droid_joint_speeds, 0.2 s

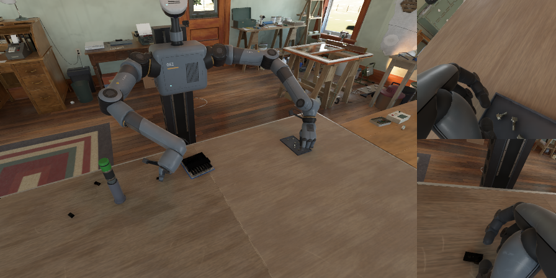R joints 66 49 -82 79 110 -97 -103, 490 -245 19, -11 -34 -93, -88 48 -7, 11, tips 17 27 107, 26 65 108, 6 44 75, -13 41 66. L joints 46 80 -68 76 121 -35 -43, 594 480 24, 0 -1 -100, -87 49 0, 5, tips 17 -31 108, 25 -61 109, 6 -44 75, -13 -40 67. Torso joints 614. Base. Camera 1181 -288 722, -74 30 -60, 38 92 -2

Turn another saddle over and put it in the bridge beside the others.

[0.08, -0.38, -0.18, -0.38, -0.13, -0.31, 0.28, 0.88, 0.000, 0.000, 0.000, 0.000, 0.000, 0.000, 0.000, 0.000, 0.000, 0.000, 0.000, 0.000, 0.00, 0.00, 0.00, -0.01, 0.00, 0.00, 0.00, 0.95, 0.000, 0.000, 0.000, 0.000, 0.000, 0.000, 0.000, 0.000, 0.000, 0.000, 0.000, 0.000, 0.000, 0.000, 0.000, 0.00]
